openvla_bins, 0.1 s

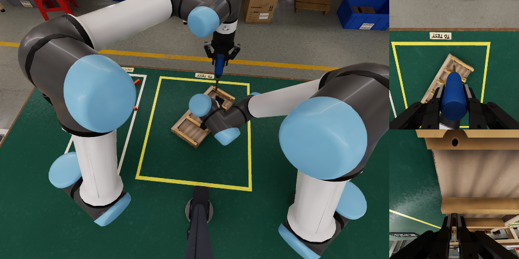R 115 -86 955, 35 -1 94, -79 -53 29, 8. L 102 -274 832, 0 47 88, 99 9 -5, 35. Camera 845, 0 -47 -88

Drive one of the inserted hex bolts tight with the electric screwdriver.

128 128 128 128 128 128 27 128 125 132 128 128 128 59
